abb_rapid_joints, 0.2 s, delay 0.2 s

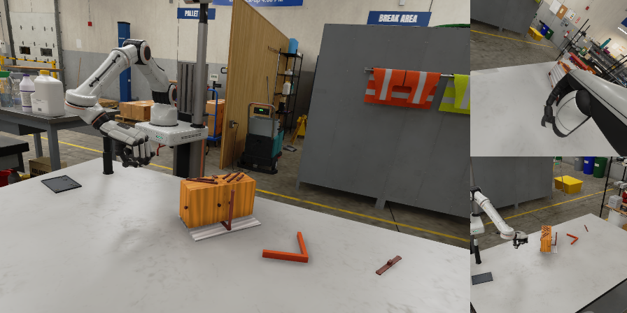R joints -24 51 72 -105 -93 86, 539 400 136, -13 13 -98, -60 78 18, 0, tips 24 55 155, 26 77 157, 9 62 101, -14 57 90, -30 56 81. Torso joints 534. Base. Camera 1133 1188 503, -81 -51 -30, -55 83 10
MoveAbsJ [-24.3,50.8,71.8,-105.3,-93.1,86.1], vmax, fine, tool0;
g_MoveTo 0.0;
Set_thumb [24.2,55.2,154.5];
Set_index [26.2,76.6,157.0];
Set_middle [9.0,62.0,101.1];
Set_ring [-14.0,57.2,89.5];
Set_little [-29.6,56.4,80.6];
Set_torso [534.0];
Set_base [0.0,0.0,0.0];

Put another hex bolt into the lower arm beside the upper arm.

MoveAbsJ [-32.2,48.4,72.0,-104.3,-88.4,80.9], vmax, fine, tool0;
Set_thumb [24.4,56.3,154.0];
Set_index [26.1,75.5,156.4];
Set_middle [9.2,61.9,101.6];
Set_ring [-14.0,57.3,89.5];
Set_little [-29.4,56.4,80.4];
Set_base [0.0,-0.1,0.0];
